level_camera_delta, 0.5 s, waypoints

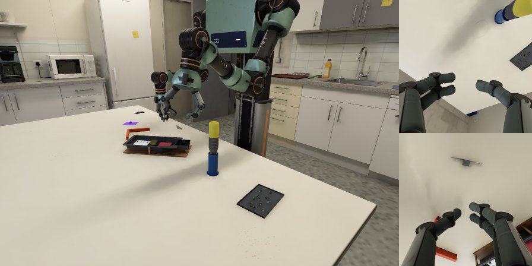R -213 371 1257, 5 100 3, 71 -1 -70, 14, tips 0 -16 146, 12 15 147, -12 15 147. L -60 195 665, -19 97 -18, 97 16 -17, 32, tips 0 26 130, 12 -24 131, -12 -24 131. Base. Camera 1221, 0 35 94, 100 0 0

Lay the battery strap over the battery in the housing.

R529508541497431495500t500500500i500500500m500499500 L500500500500500500501t500500500i500500500m500500500 B500500500
